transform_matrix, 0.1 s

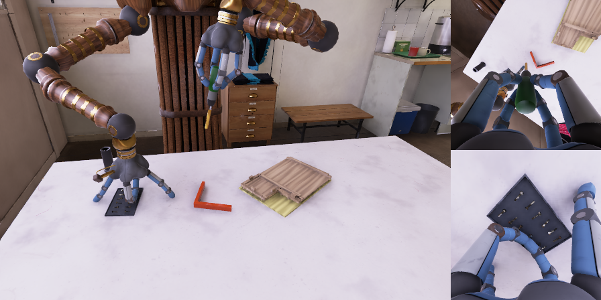R 650 -270 4, 0 -1 -100, -100 9 0, 0, tips 0 -6 162, 131 0 169, 0 8 162, -133 0 167. L 598 32 397, 0 -21 -98, -3 98 -21, 29, tips 0 25 178, 25 0 178, 0 -24 178, -24 0 178. Base. Camera 1467 -108 629, -86 18 -48, 19 98 1
right matrix: -0.095 -0.995 0.003 0.650 -0.995 0.095 -0.006 -0.270 0.006 -0.004 -1.000 0.004; gripper: 0.000; thumb: 0.000 -0.006 0.162; index: 0.131 0.000 0.169; middle: 0.000 0.008 0.162; ring: -0.133 0.000 0.167
left matrix: -0.999 -0.032 0.004 0.598 -0.032 0.978 -0.208 0.032 0.003 -0.208 -0.978 0.397; gripper: 0.029; thumb: 0.000 0.025 0.178; index: 0.025 0.000 0.178; middle: 0.000 -0.024 0.178; ring: -0.024 0.000 0.178
base: 0.000 0.000 0.000

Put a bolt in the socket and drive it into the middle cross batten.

right matrix: -0.094 -0.996 0.003 0.650 -0.996 0.094 0.001 -0.270 -0.001 -0.003 -1.000 0.002; thumb: 0.000 -0.005 0.160; index: 0.132 0.000 0.168; middle: 0.000 0.004 0.159; ring: -0.126 0.000 0.172
left matrix: -0.999 -0.032 0.004 0.598 -0.032 0.978 -0.208 0.032 0.003 -0.208 -0.978 0.398; gripper: 0.015; thumb: 0.003 -0.003 0.161; index: -0.016 0.000 0.149; middle: 0.001 0.014 0.151; ring: 0.012 0.001 0.154
